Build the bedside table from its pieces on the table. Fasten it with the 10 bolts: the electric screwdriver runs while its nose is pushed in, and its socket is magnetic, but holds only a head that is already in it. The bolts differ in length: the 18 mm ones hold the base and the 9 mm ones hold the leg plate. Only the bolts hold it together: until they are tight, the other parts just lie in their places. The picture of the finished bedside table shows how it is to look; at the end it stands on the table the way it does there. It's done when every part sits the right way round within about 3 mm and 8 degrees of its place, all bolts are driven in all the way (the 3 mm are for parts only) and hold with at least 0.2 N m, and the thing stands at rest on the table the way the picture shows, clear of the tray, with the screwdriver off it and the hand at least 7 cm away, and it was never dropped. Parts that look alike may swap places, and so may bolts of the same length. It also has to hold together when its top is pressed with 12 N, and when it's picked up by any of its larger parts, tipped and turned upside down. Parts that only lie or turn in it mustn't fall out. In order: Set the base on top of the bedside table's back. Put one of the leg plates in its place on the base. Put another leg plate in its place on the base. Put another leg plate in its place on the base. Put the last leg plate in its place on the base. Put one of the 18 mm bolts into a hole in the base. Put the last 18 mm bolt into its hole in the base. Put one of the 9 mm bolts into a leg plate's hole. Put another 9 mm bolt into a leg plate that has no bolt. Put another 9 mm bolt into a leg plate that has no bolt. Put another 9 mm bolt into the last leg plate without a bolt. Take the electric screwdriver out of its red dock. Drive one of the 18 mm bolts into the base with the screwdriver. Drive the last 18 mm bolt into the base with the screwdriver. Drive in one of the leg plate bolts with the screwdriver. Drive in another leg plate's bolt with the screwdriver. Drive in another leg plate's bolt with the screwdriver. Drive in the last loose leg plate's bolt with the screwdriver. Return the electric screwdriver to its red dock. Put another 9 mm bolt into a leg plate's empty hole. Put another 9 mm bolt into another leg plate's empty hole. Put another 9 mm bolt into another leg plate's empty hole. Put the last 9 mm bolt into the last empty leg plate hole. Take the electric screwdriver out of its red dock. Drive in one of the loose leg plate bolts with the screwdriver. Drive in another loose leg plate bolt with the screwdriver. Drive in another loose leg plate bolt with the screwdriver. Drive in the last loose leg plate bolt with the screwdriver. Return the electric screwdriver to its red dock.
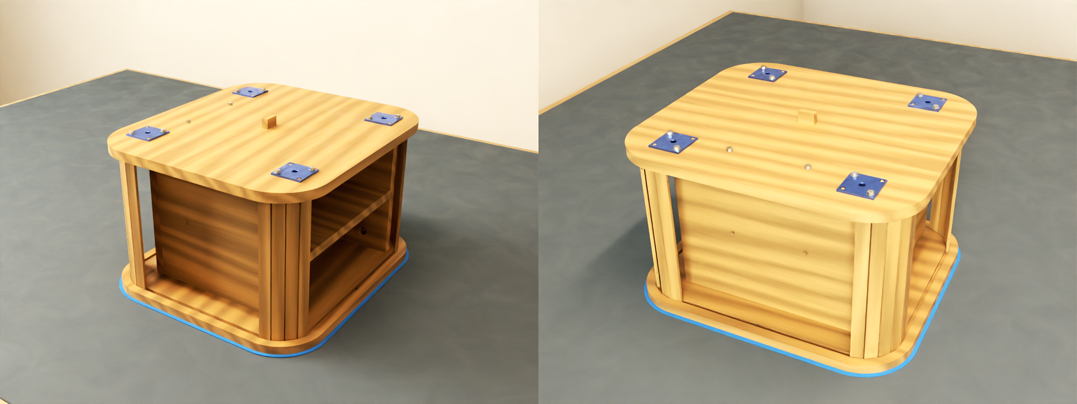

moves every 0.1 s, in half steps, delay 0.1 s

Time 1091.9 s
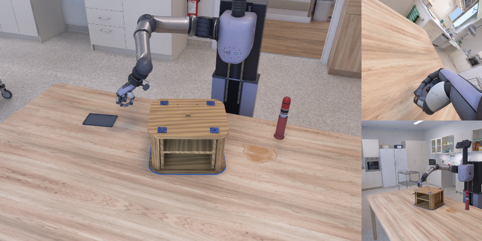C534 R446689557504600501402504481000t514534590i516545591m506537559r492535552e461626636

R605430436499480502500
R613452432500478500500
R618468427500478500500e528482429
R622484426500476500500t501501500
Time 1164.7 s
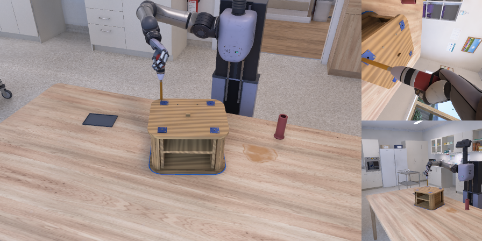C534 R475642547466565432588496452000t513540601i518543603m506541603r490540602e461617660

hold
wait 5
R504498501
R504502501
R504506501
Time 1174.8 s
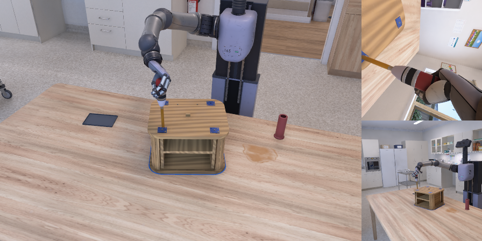C534 R478641493466565432588496453000t513540601i518543603m506541603r490540602e480611606

R504496495
R504496495
R503496497
hold
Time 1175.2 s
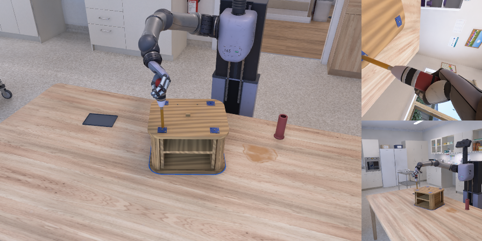C534 R478642492466565432588496452000t513540601i518543603m506541603r490540602e481612605

hold
hold
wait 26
R505496505
R504498509498500501500
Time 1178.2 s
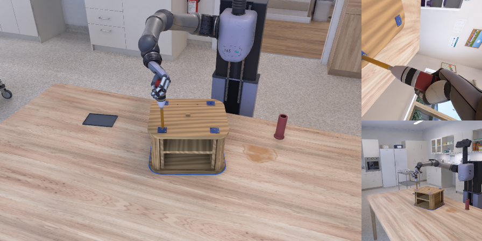C534 R478642492466565432588496453000t513540601i518543603m506541603r490540602e481612605

R504500516495500503500
R505502518495500503500
R504500516495500503500
R505500512
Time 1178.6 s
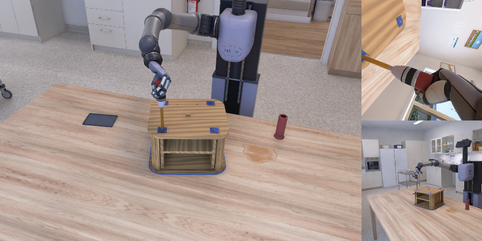C534 R478642494465563430588496453000t513540601i518543603m506541603r490540602e479611608

R504502507
R503504505
hold
R503502503
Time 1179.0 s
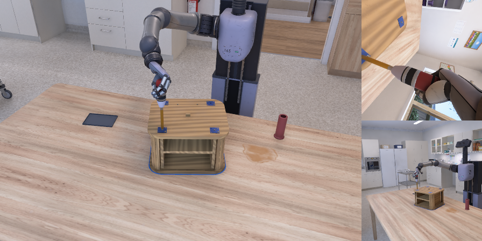C534 R478643494465562430588496453000t513540601i518543603m506541603r490540602e478611609

R503502503
hold
R503502503
R503502503
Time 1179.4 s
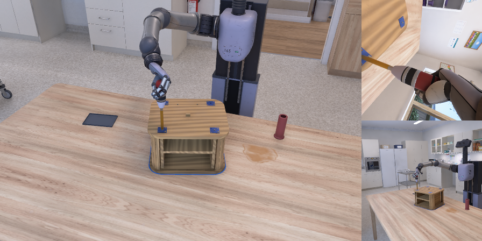C534 R478644495465562430588496453000t513540601i518543603m506541603r490540602e478612609

R504504501
R504506501
R502510501
R502512501
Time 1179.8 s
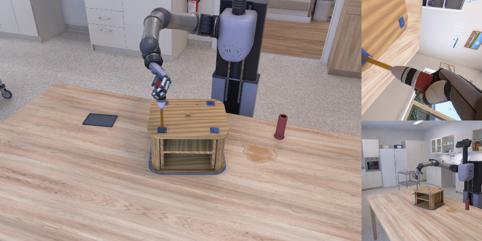C534 R479644495465562430588496453000t513540601i518542603m506541603r490540602e478612609

R502514501
R502514499
R502512499
hold
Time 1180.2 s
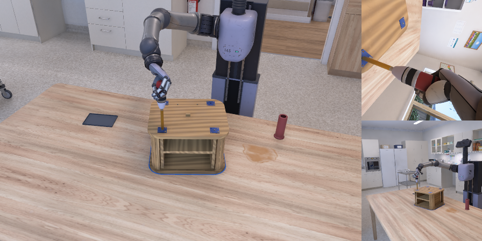C534 R479645495465562430588495453000t513540601i518542603m506541603r490540602e478612609

hold
hold
hold
R502504499
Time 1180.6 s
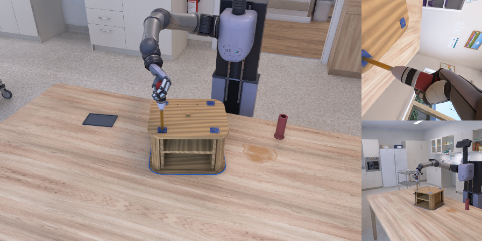C534 R479645495466562430588495453000t513540601i518542603m506541603r490540602e478612609

R502502499
R502496499
R502490499
R502484501
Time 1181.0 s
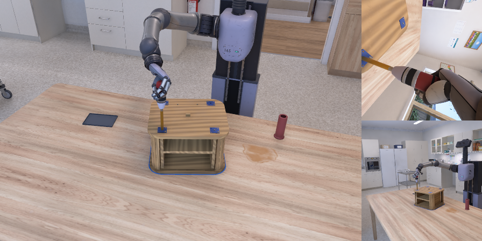C534 R479644495465562430588496453000t513540601i518542603m506541603r490540602e478612609

R502480501
R499474502
R498474508
R492480512
